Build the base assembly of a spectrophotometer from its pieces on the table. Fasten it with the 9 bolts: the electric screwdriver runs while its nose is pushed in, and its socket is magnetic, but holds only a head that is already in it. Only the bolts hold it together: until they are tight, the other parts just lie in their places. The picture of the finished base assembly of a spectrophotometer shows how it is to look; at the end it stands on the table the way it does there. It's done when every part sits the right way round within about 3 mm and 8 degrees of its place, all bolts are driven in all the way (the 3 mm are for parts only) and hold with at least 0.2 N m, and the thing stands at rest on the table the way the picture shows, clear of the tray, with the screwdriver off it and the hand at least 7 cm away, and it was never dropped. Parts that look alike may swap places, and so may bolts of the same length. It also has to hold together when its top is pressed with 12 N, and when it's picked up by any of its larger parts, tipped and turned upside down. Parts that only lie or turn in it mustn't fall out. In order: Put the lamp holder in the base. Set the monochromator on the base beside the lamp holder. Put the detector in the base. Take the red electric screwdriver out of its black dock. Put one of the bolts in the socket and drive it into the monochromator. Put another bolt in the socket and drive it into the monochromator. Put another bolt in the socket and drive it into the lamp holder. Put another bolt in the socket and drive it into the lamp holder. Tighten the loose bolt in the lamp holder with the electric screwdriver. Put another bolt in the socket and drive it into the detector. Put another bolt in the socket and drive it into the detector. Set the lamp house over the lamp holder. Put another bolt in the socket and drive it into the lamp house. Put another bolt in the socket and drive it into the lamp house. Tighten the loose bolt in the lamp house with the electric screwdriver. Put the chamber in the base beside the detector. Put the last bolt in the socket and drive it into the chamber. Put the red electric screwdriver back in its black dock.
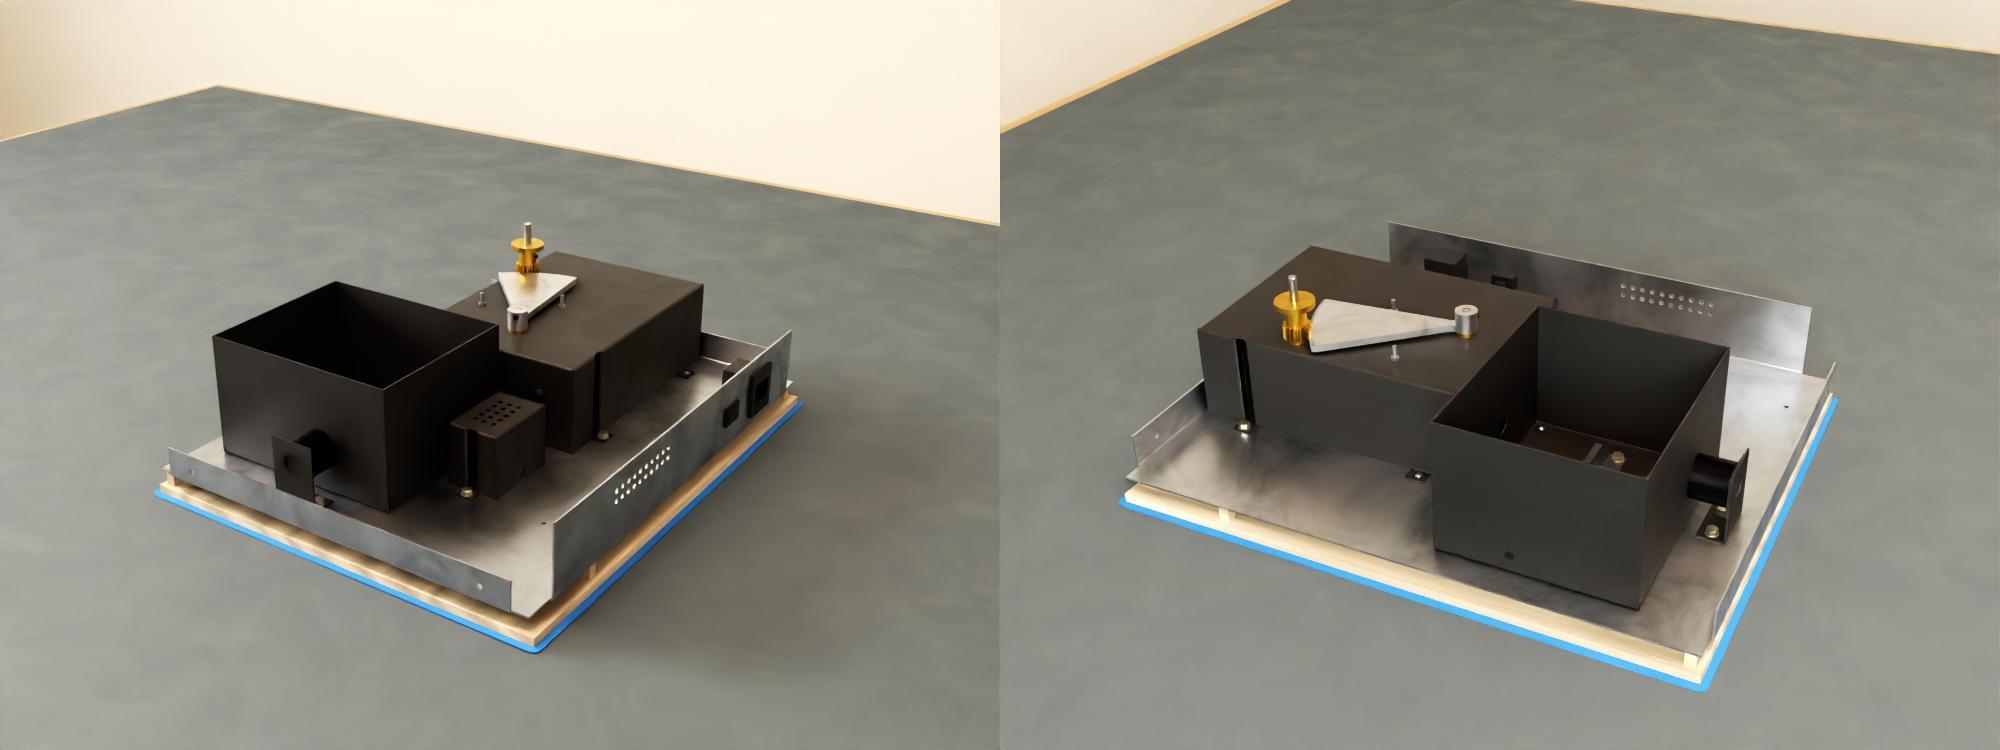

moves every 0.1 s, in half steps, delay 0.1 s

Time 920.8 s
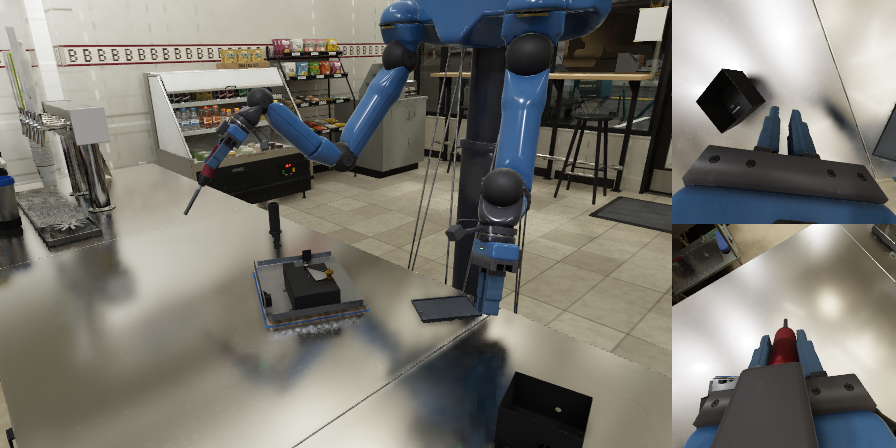C521 R407575559437571468461507592035e503580606 L565619429486594469491530595016e605590516

R503558500e452628476 L501560502e484654465
R503552500e448630474 L503554500e481656462
R503546500e447628472 L503548500e482656459
R503540500e444624472 L501542502e481652457
R501532502e444616472 L501534502e481646457
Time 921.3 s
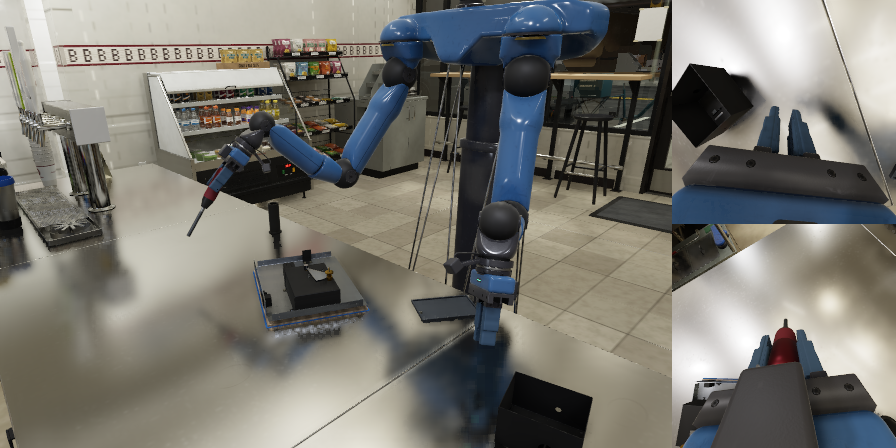C521 R407588559437571468461507592035e504590607 L566633429486594469491530595016e606600516

R501522502e444606472 L500524500e481634457
R501514502e447594472 L500516500e482620459
R503506500e451580474 L500508500e481604462
Re456564478 Le484586465
Re463550480 Le486568471
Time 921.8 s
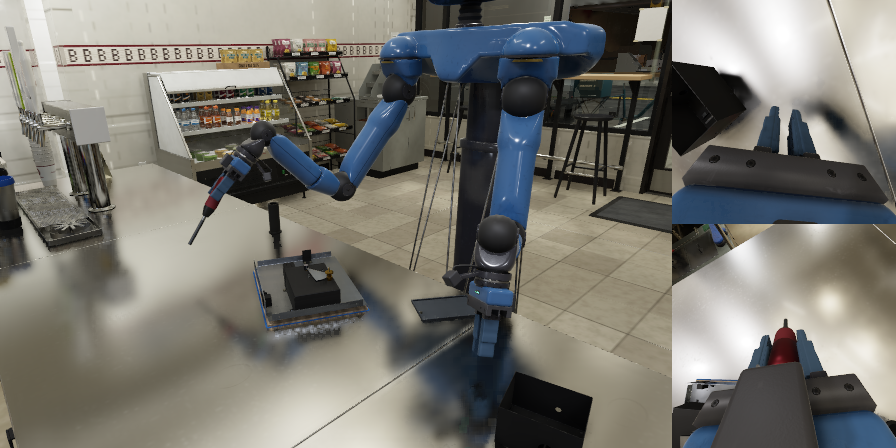C521 R407594559437571468461507592035e500603605 L565638429486594469491530595016e604614514

Re471536484 Le491550477
Re480524490 Le492534483
hold
hold
R501496502
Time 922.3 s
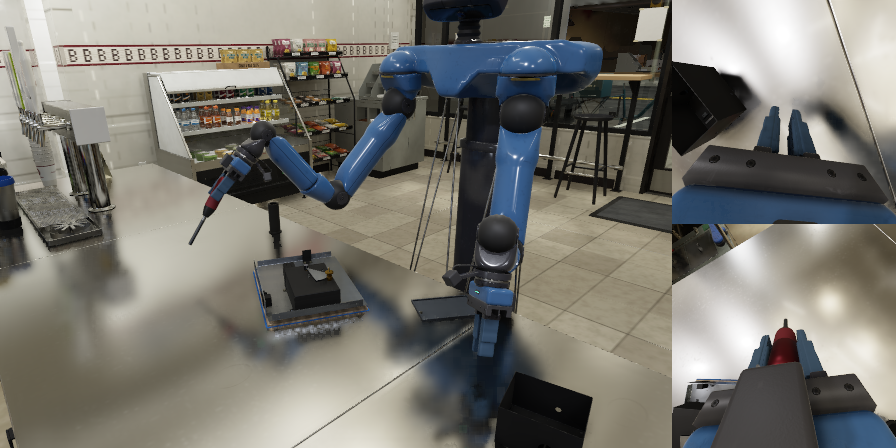C521 R407593559437571468461507592035e496607603 L565637429486594469491530595016e603621511

hold
hold
L500496497502496499500
L500490490504492499540
L500480480507484502540
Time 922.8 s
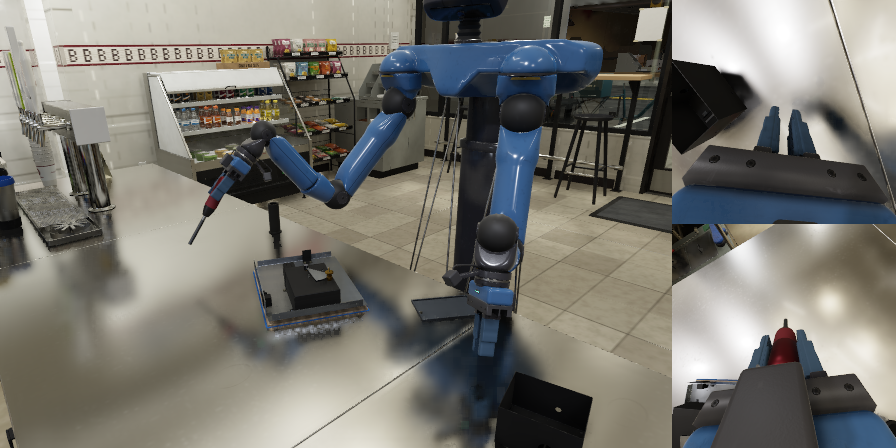C521 R407593559437571468461507592035e496607603 L565637429487594470489529595016e603620511

L499472468511476502540
L497466455517466502540
L495460444520458503540
L495458436521452502527
L496462434523448501500
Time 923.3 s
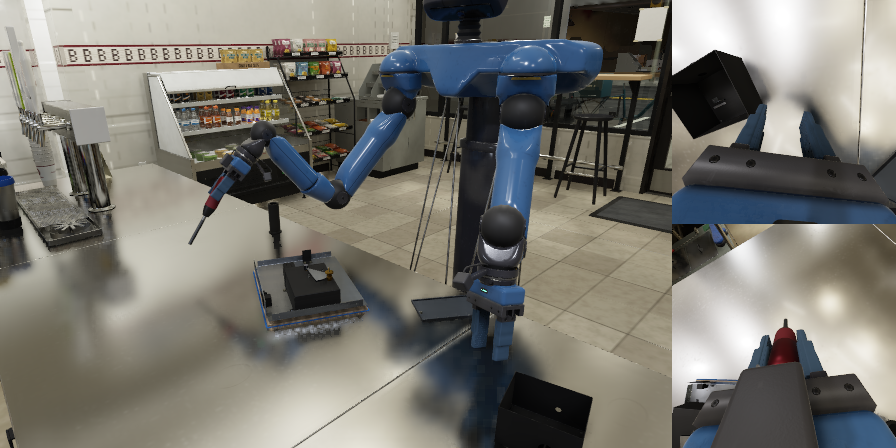C521 R407594559437571468461507592035e496607603 L564627415494598483455513588060e596605491

L494472435522448499500
L493482438519450498500
L496496448513458498500
L497508460510468497500
L500514473507478500500
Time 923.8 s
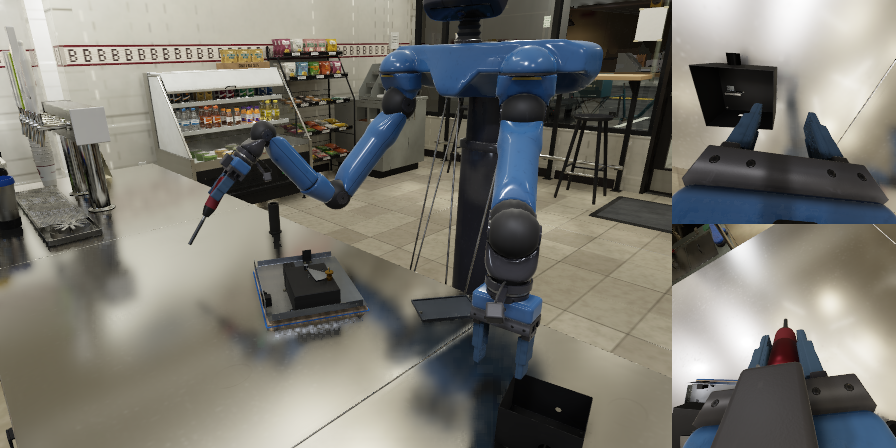C521 R407594559437571468461507592035e496607603 L563624400500600498424502565060e591586475

L500518483503486500500
L500518493502494499500
L499512498
L500508500
hold
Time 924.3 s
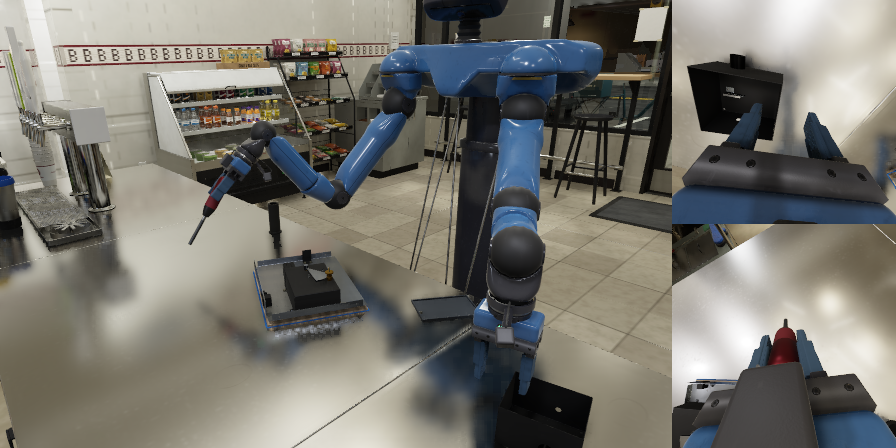C521 R407594559437571468461507592035e496607603 L562628397501600501418500557060e590578471

hold
hold
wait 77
L502498503
L508500507498500501460
L513502510
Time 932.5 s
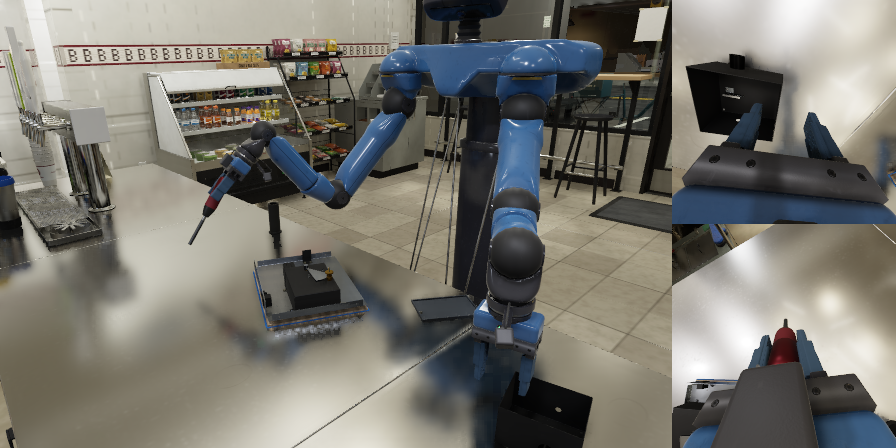C521 R407594559437571468461507592035e496607603 L562628397501600501418500557060e591579471

L517502512
L519502516
L519502516500498500500
L518502514
L514502509
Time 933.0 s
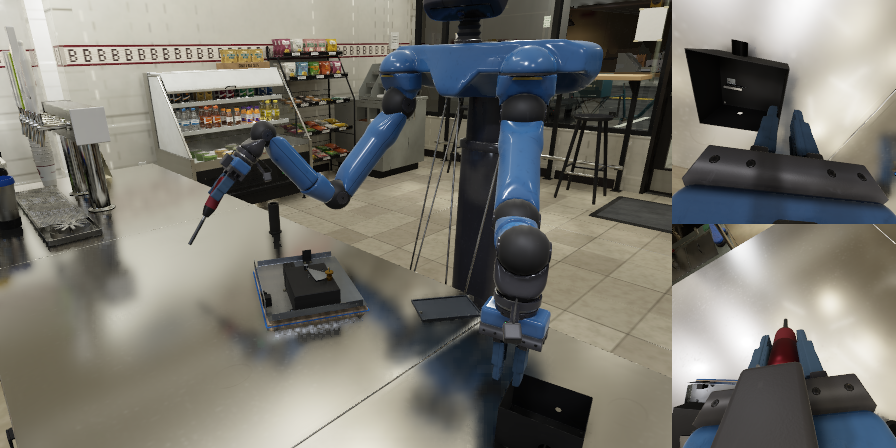C521 R407594559437571468461507592035e496607603 L567629401500600500418500557020e593586474

L509502506
hold
hold
hold
hold
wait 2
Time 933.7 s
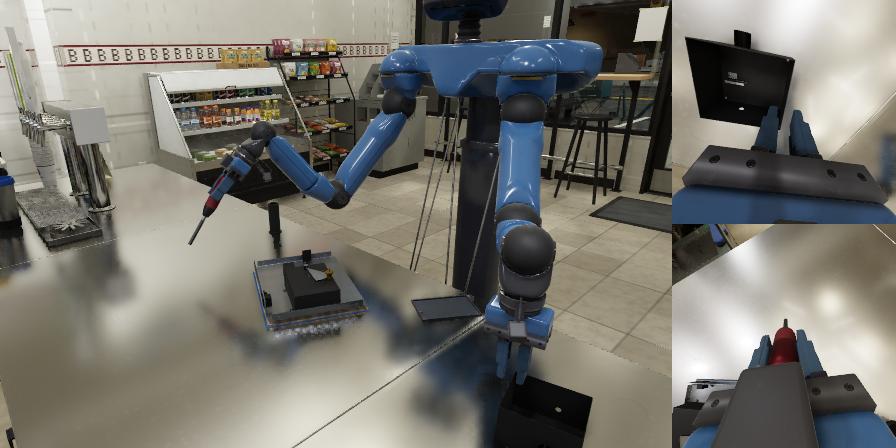C521 R407594559437571468461507592035e496607603 L569629402501600500418500557020e594588476

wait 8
L500504500
L500510500
L500516500
L502520499
L502522499
L501522502
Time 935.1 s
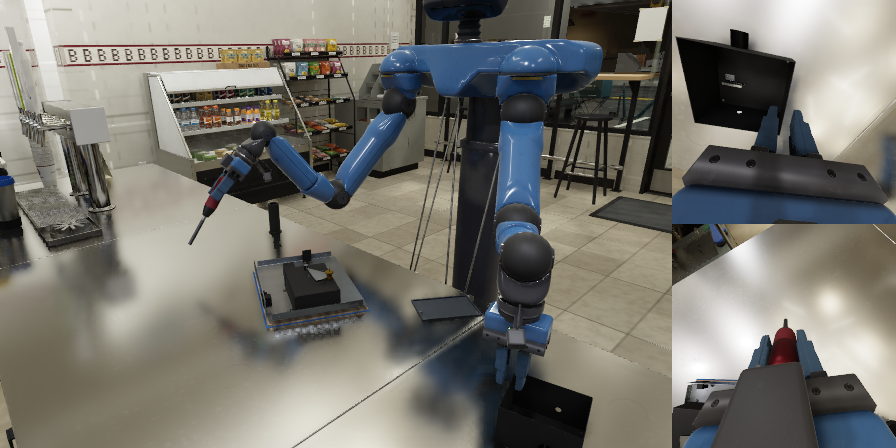C521 R407594559437571468461507592035e496607603 L568634402501600500418500557020e595589476

L501516502
L501508502
hold
L500500500
L500500500500500500480
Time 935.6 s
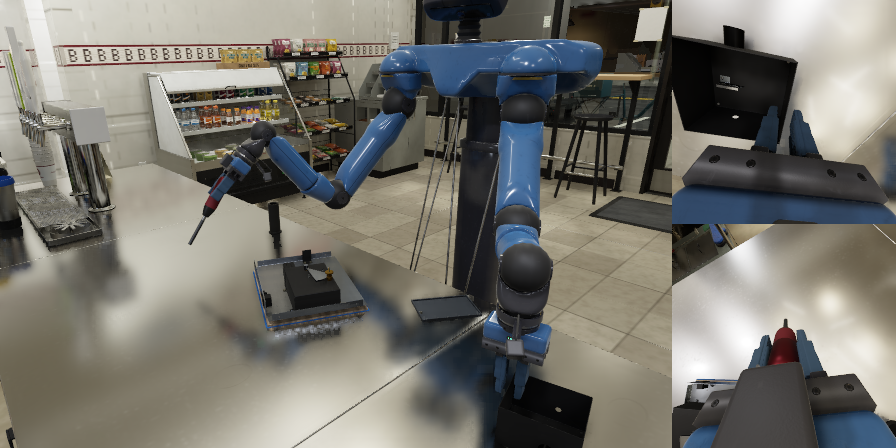C521 R407594559437571468461507592035e496607603 L569637402501600500418500557020e595590476

hold
hold
hold
hold
hold
hold
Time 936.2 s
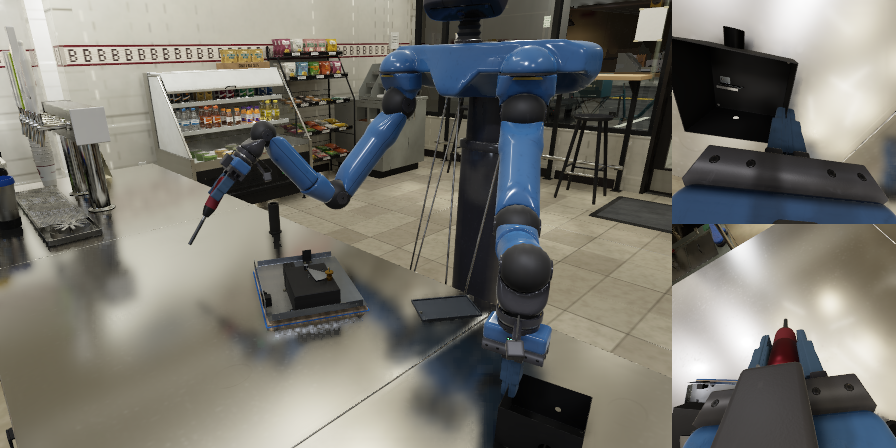C521 R407594559437571468461507592035e496607603 L568637402501600500418500557000e595590476

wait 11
L500498500500500500520
hold
hold
hold
hold
L503498500
hold
hold
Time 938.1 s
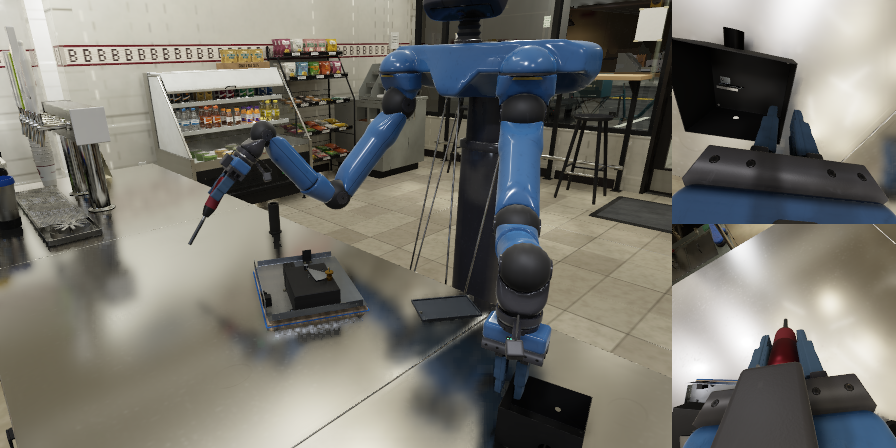C521 R407594559437571468461507592035e496607603 L568637402501600500418500557020e595590476

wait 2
L500498500
L500492500
L500484500
L501476502
L501470502
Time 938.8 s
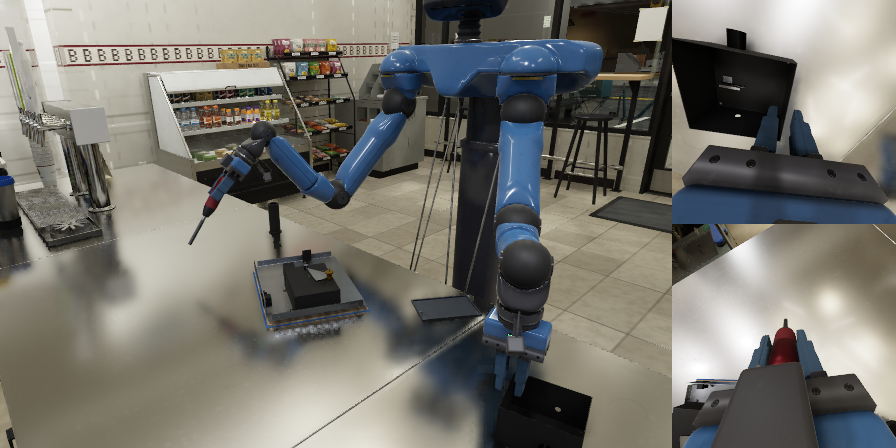C521 R407594559437571468461507592035e496607603 L568634402501600500418500557020e595589476

L502470499
L502474499
L501482502
L501488502
L501492502
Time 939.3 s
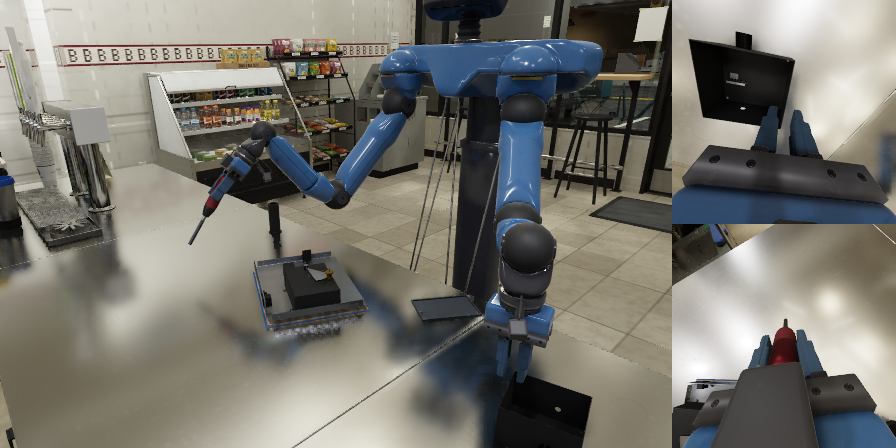C521 R407594559437571468461507592035e496607603 L569628402501600500418500557020e594588475

hold
hold
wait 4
L504500499
L509500498
L516498495
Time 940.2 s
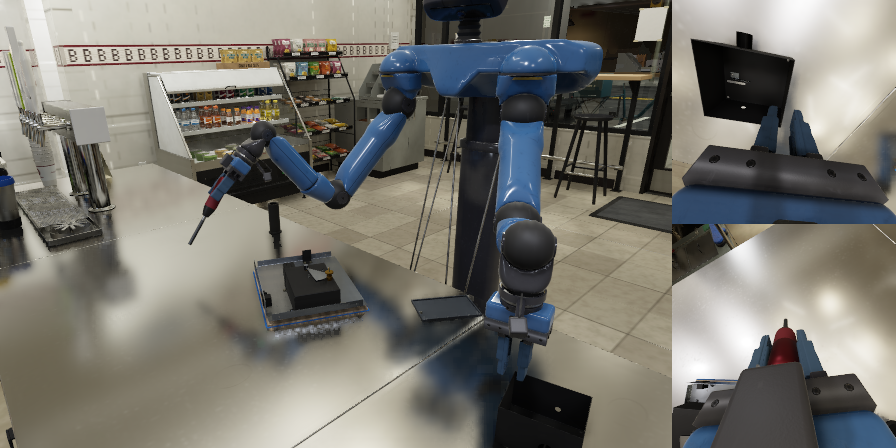C521 R407594559437571468461507592035e496607603 L569628402501600500418500557020e595588475

L527498493
L534498492
L534500492
L531500492
L524500495
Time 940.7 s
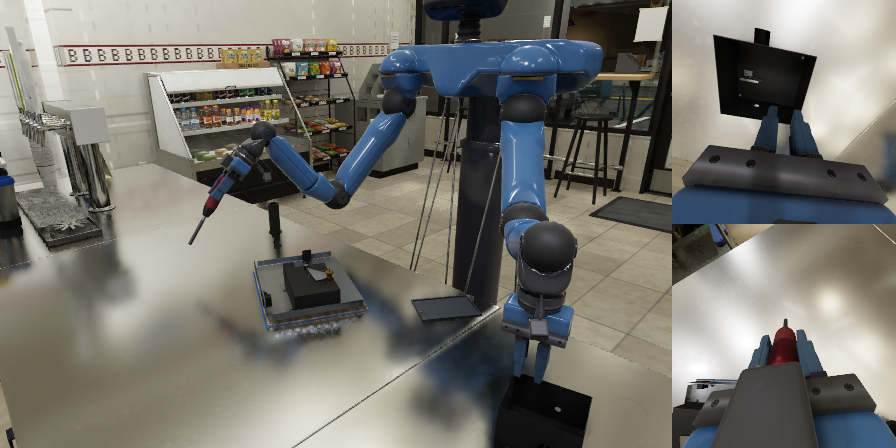C521 R407594559437571468461507592035e496607603 L576627400501600500418500557020e598588474

L516498498
L507498500
hold
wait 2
R501494502
R501484502e502488499 L501488502e500488500
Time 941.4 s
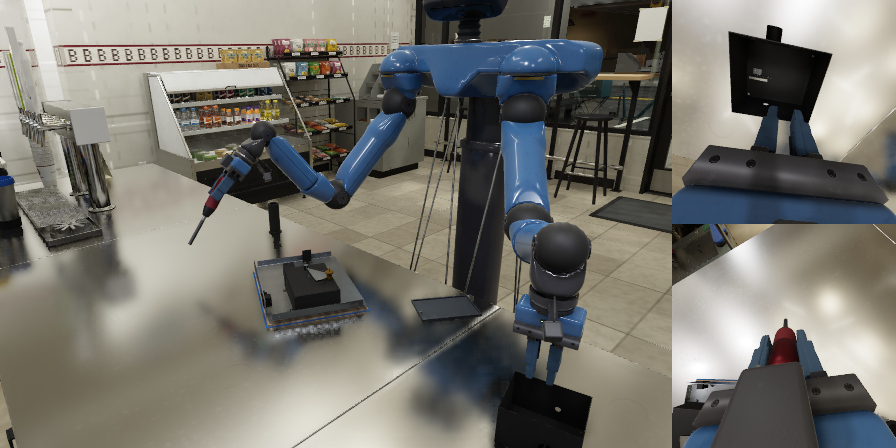C521 R407594559437571468461507592035e496607603 L579627399501600500418500557020e600588474

R500468500e502472499 L501470502e500470500
R503456500e502458499 L503456500e500456500
R504448502e502452499 L503450500e500450500
R501448502e503450500 L501450502e500448500
R500456500e503456500 L500458500e500454500
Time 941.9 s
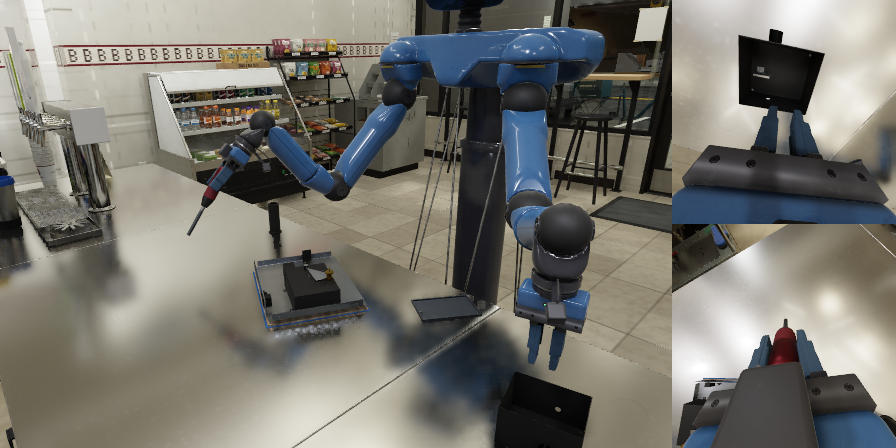C521 R407585559437571468461507592035e496599603 L579619399501600500418500557020e600580473

R500470500 L500472500
hold
hold
hold
hold
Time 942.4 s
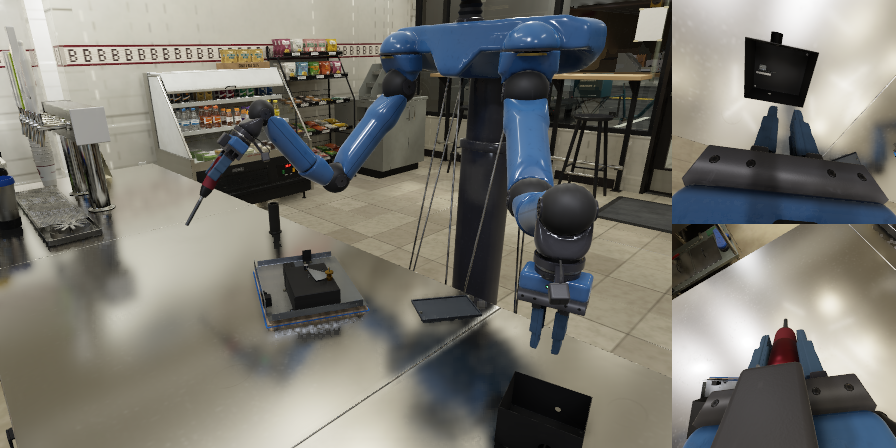C521 R407579559437571468461507592035e496593603 L579613399501600500418500557020e600574473

hold
hold
R503492500 L500494500
R503488500 L500490500
R503488500 L500490500
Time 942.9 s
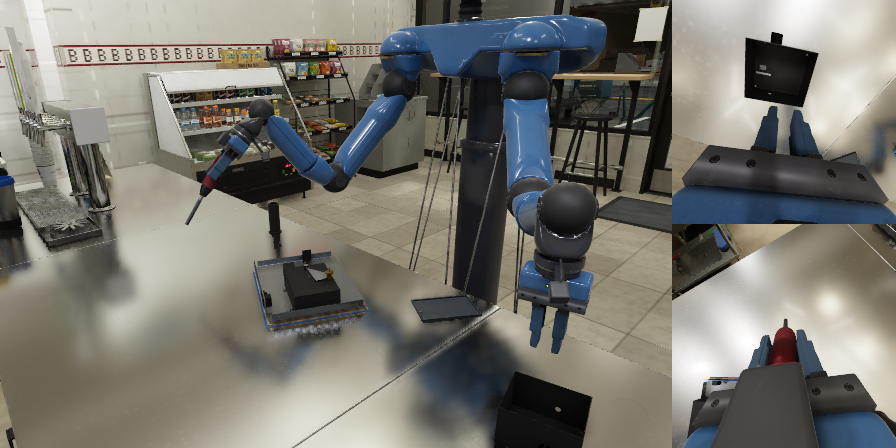C521 R407578559437571468461507592035e495592603 L579612399501600500418500557020e600574473

R501494502
L503498500
hold
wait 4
L498502501
L491508504
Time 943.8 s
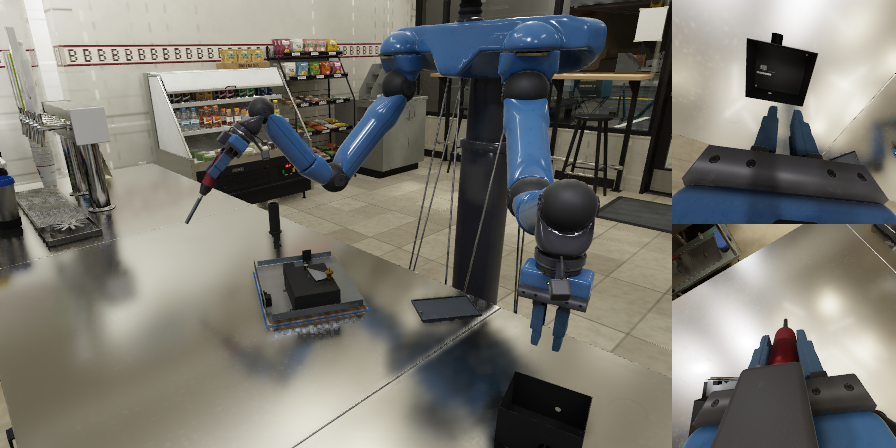C521 R407577559437571468461507592035e495592603 L579611399501600500418500557020e600573473

L482518506501500502540
L475528506
L469536508501500502500
L467544509
L473544510500502503500
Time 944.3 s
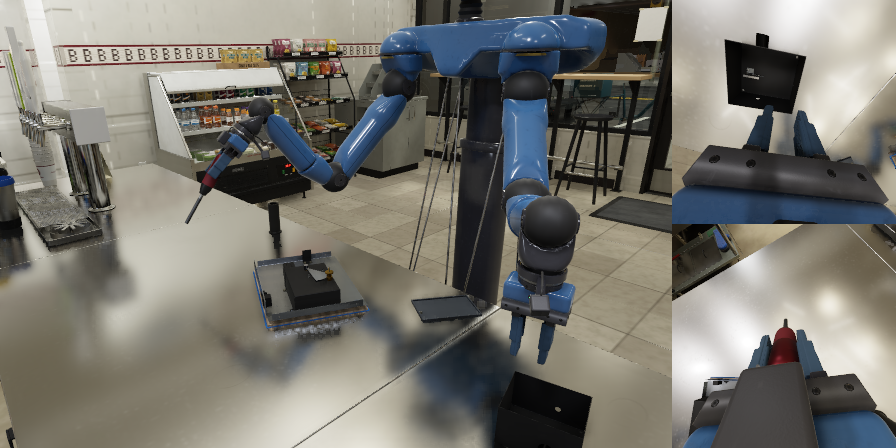C521 R407577559437571468461507592035e495592603 L572620401500600501418499557046e596575475

L482538506
L490528503
L496516501
L500510503
hold
